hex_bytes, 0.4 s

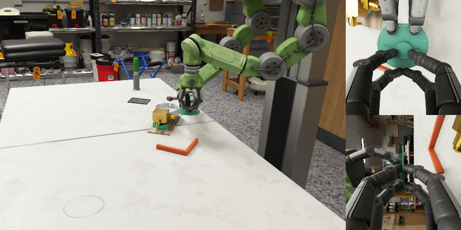R 79 470 1291, 3 0 -100, 0 100 0, 0, tips 19 -6 146, 18 6 146, -18 7 146, -18 -6 146. L 83 449 1228, -1 100 -1, 100 1 2, 16, tips 18 14 147, 18 -18 147, -18 -6 143, -18 6 143. Base. Camera 1355, 1 37 93, 100 -3 0

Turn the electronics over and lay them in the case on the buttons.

800800800800800800FFF7F573185F80D9368A880D8E886980D6E4892800800800800800800FCC7FF7DE7ED8008397E28008407E38007BE7E0800800800
